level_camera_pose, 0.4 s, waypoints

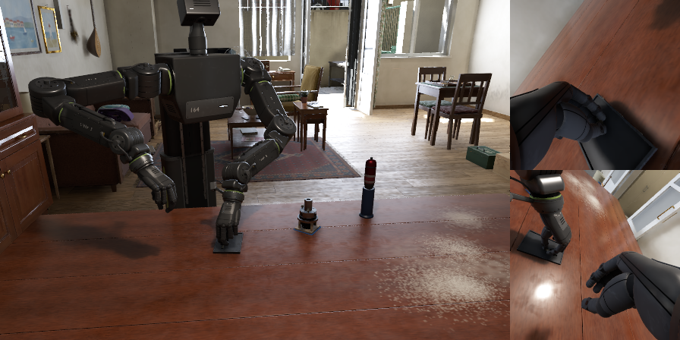R -250 430 938, 0 100 0, 89 0 -46, 16, tips 12 26 105, 20 53 106, 5 54 106, -8 34 55, -18 33 50. L -96 567 990, 1 100 3, 27 -3 96, 2, tips 13 -32 105, 20 -47 105, 5 -46 105, -8 -35 52, -18 -33 48. Base. Camera 582, 0 33 94, 100 1 0
R438608484500600500589500454016t500500500i500500500m500500500r500500500l500500500 L476642497501600503527497596002t500500500i500500500m500500500r500500500l500500500 B500500500

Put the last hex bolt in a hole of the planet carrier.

R438608484501600501589500454016 L476640498501600503526497596000t500494499i499501500m500503499
